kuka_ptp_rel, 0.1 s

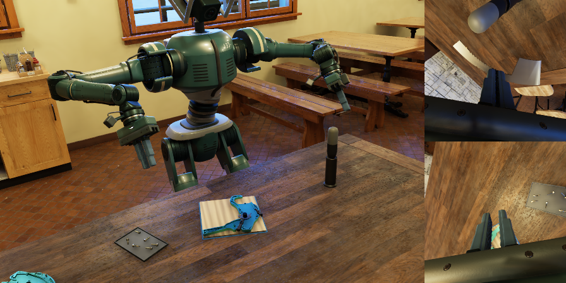R joints 104 93 -104 122 -109 60 -96, 447 -411 279, 57 1 -82, -62 -65 -44, 13. L joints 55 75 -51 124 61 -74 -95, 475 328 282, 57 1 -82, -50 79 -35, 3. Torso joints 437. Base. Camera 1379 -695 740, -81 43 -39, 49 87 -7

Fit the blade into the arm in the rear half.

R: PTP_REL {A1 0.04, A2 -0.02, A3 0.04, A4 0.13, A5 -0.07, A6 0.12, A7 0.14}
L: PTP_REL {A1 -0.07, A2 0.16, A3 0.01, A4 0.00, A5 0.08, A6 0.19, A7 -0.06}
L: GRIP(0.0)
SET_base({forward 0.0, left -10.0, turn_left 0.00})
